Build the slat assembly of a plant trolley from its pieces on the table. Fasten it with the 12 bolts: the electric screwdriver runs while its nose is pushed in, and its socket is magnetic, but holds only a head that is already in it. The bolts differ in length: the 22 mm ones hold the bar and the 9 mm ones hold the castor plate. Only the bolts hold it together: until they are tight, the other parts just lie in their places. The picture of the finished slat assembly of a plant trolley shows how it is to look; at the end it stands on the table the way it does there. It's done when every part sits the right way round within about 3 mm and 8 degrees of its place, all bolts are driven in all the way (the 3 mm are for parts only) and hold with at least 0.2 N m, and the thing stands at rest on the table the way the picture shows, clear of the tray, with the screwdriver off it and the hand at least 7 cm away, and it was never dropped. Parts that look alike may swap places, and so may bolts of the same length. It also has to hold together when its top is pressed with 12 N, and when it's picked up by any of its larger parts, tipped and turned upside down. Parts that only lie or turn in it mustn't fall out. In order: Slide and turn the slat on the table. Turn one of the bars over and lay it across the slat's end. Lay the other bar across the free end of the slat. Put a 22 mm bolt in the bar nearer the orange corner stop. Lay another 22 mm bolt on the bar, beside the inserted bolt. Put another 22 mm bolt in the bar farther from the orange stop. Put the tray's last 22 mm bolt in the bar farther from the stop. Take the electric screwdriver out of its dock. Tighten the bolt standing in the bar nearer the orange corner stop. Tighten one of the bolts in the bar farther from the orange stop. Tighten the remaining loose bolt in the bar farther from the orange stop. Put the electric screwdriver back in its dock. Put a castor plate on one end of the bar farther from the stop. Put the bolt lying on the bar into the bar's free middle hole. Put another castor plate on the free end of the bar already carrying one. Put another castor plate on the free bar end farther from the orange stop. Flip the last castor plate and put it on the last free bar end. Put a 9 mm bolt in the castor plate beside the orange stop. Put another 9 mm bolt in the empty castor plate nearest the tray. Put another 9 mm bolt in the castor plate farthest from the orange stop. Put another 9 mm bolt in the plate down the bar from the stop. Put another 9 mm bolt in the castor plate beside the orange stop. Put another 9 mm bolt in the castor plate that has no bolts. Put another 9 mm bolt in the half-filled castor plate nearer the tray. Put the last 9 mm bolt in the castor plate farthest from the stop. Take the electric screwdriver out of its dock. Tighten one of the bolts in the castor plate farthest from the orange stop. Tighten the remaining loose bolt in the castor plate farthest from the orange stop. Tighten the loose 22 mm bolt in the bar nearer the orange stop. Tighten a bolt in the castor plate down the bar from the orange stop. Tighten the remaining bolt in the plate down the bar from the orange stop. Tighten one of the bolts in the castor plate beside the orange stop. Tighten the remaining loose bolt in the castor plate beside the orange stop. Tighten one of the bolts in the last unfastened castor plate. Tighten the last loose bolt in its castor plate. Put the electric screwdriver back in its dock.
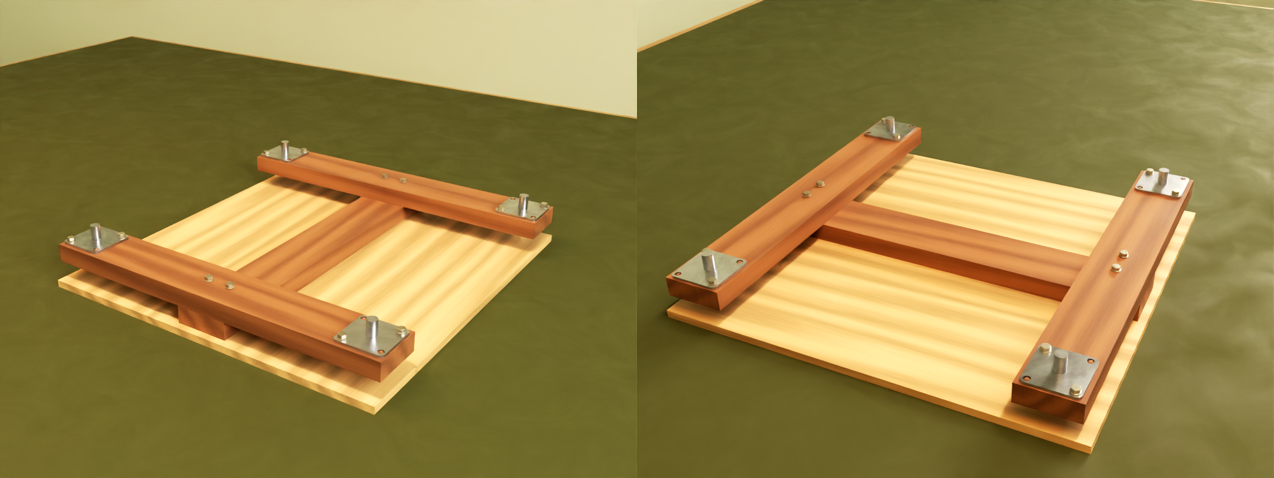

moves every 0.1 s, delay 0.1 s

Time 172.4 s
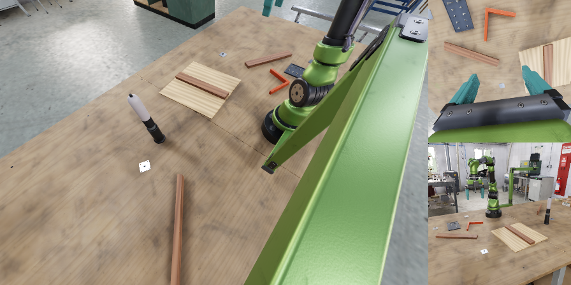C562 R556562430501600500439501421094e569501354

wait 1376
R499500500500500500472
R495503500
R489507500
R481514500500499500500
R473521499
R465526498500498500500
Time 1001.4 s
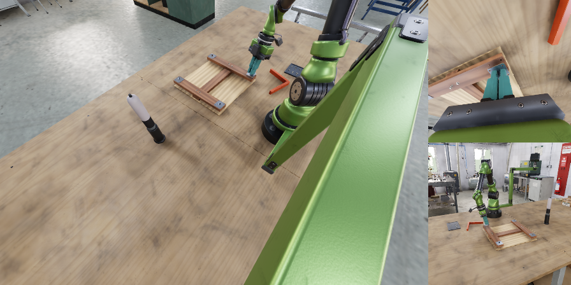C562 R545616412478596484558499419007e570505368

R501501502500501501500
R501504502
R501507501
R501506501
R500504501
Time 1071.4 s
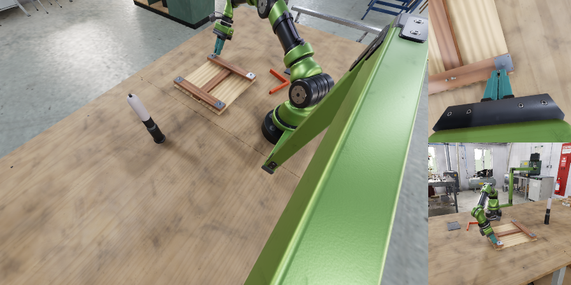C562 R503620456469590470430500572006e546547403

R500501499
R501501499
R502501500
R502502501
hold
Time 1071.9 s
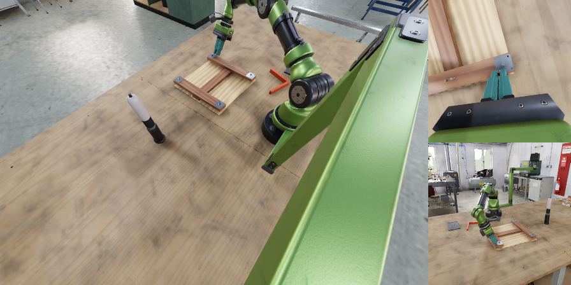C562 R503620456469590470430500572006e546547403

R500502501
R500502500
R500501500
R500501500
hold
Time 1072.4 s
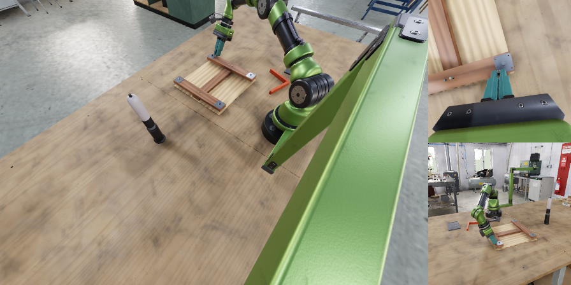C562 R503621457469590470430500572006e546548404

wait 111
R500501500
R500502500500500500515
R500502500500500500504
R500499500
R500495499
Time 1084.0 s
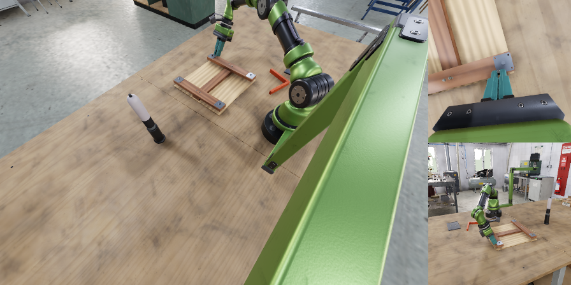C562 R503621457469590470430500572006e546548404

R504491500499503498500
R513488502497507496500
R523488504495512495500
R534491506493519492500
R542495505490524490500
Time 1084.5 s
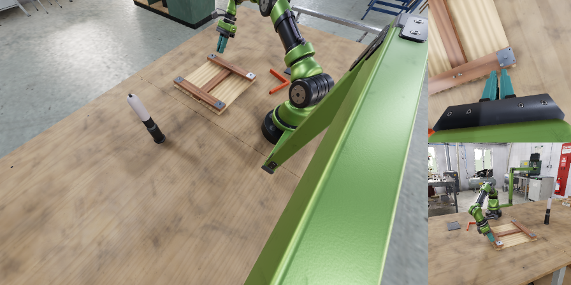C562 R509617457470590469438506578010e548545403

R549498504489527488500
R552500502489529487500
R552499500488530487500
R551499498488530487500
R550500495487530486500
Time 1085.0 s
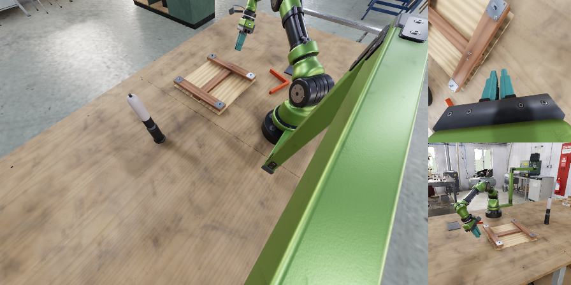C562 R535615459473590466489532594010e556542404

R550501493487530486500
R550501491487531486500
R549500489487531486500
R548500486487531485500
R547500484486531485500
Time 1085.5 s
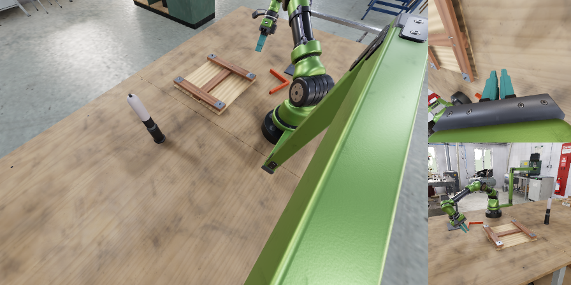C562 R562615455475588459551548571010e563542405

R546499481486531486500
R545499479485531486500
R543499477485530485500
R541499475485530485500
R539499474484530486500
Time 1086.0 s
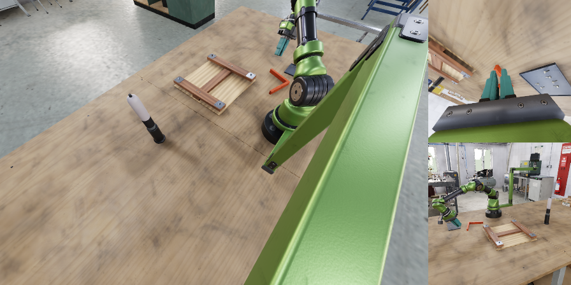C562 R587614444472583452591539515010e570542406

R536499474484529486500
R534500474484527486500
R530501476486524488500
R524503479489520490500
R516504485492514493500
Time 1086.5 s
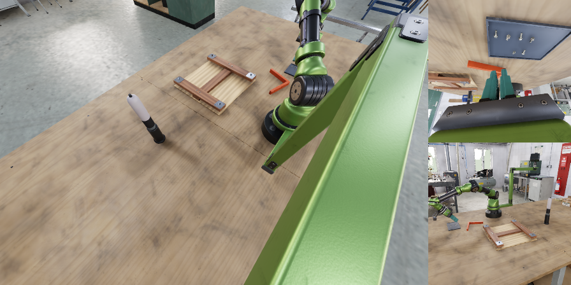C562 R607614430465576446590510457010e577545407

R509504492495507496500
R504503496497503498500
hold
hold
R500500500
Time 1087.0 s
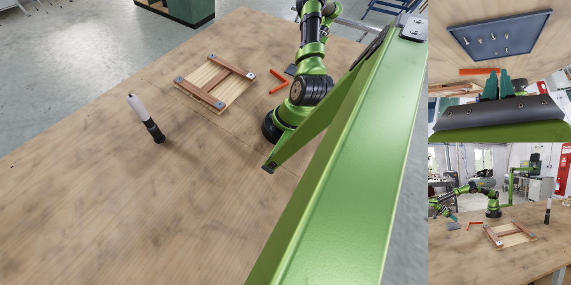C562 R612616425463574444583499444010e579548408

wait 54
R500501500
R501505500499500501500
R501510500498501502500
R501516501496501503500
R500520502495500503500
R501519501497500503500
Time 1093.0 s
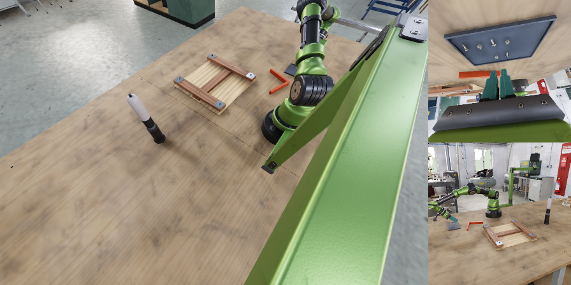C562 R612620426460571442583500443010e582552409

R500514500498501502500
R500509500
R500506500
hold
hold
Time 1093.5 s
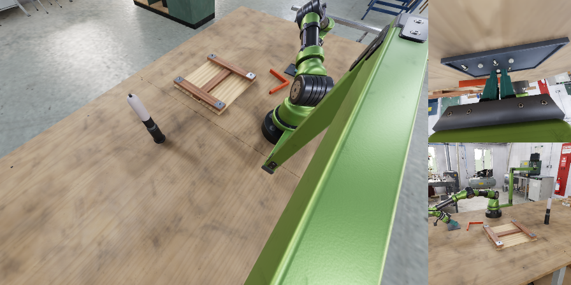C562 R612627426458568440582500443010e585558411

R500501500500500500490
hold
hold
hold
hold
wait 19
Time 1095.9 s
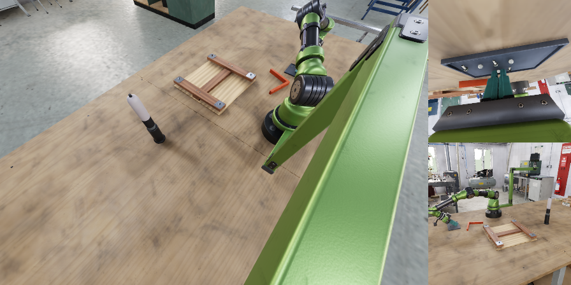C562 R612627426458568440582500443006e585558411

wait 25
R500499500
R499496500501499500500
R495492502502497501500
R489489506504494502500
R482488512506490504500
